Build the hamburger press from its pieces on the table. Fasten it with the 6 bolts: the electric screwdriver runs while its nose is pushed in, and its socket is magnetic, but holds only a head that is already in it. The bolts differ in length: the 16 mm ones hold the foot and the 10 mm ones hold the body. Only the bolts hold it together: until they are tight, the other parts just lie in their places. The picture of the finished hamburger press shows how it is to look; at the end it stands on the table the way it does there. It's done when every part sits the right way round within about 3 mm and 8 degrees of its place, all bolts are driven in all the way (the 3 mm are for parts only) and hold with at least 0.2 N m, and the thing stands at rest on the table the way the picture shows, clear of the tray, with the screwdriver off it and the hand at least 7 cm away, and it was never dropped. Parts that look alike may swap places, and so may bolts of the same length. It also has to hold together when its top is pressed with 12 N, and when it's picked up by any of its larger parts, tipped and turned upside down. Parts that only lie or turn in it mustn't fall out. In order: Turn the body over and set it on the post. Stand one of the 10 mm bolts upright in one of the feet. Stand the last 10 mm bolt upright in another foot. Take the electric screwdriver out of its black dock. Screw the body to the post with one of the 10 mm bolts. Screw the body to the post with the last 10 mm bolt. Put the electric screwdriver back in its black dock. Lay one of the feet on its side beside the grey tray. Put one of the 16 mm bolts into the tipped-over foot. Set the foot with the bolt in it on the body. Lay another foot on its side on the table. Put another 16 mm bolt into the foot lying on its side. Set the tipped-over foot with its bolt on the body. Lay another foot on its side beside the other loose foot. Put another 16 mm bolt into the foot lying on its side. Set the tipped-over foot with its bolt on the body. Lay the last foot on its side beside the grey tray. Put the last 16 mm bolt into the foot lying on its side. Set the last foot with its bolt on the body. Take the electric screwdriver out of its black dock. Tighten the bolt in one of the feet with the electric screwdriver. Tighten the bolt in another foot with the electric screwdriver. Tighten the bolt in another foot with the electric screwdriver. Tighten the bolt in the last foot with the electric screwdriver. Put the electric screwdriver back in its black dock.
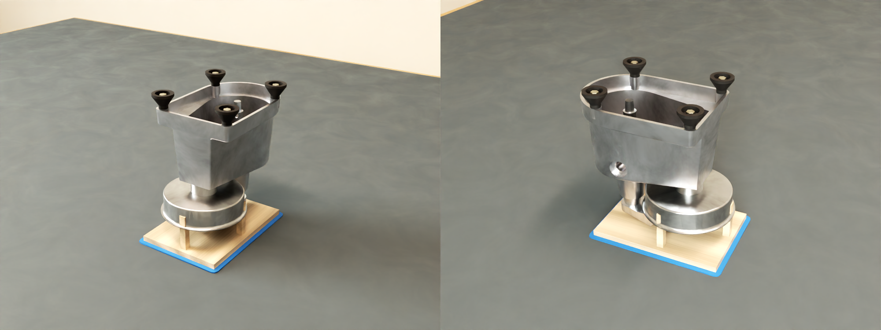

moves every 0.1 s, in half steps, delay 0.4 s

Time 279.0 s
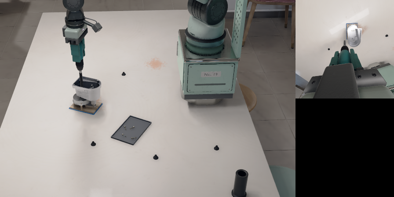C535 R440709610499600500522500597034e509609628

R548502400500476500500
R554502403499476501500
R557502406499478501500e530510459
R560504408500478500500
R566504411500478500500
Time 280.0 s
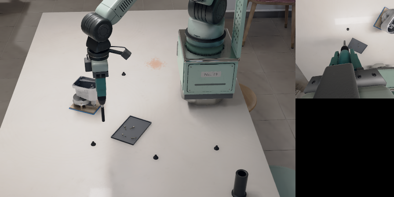C535 R466711559499600500482500598034e520614608

R586504430500478500500
R588502434500480500500
R592500438500480500500
R593502444500480500500
R600502445499478499500
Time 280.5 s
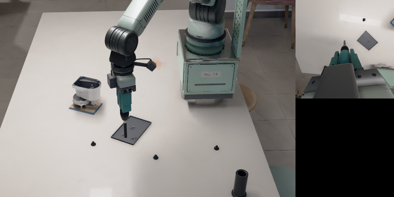C535 R486712539500600500462500593034e528617600

R598504449500478500500
R600500451500478500500
R599500455500480500500
R602500461499480499500
R606502465500480500500
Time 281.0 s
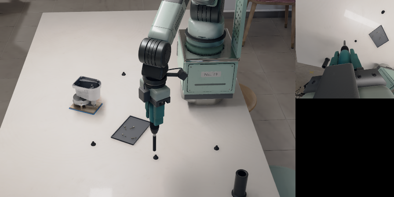C535 R510713524500600500446500584034e537619593

R603504468500480500500
R608504472500478500500
R608504477499478499500
R607502484500480500500
R606502486500482500500e555512491
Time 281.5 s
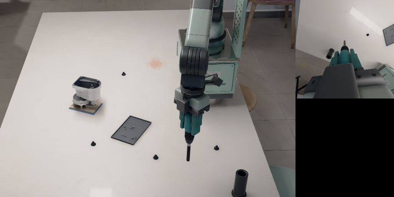C535 R537714513500600500431500573034e548622588

R606504489500482500500
R587516491500484500500
R563530493500488500500
R532550497
R513562498499498499500
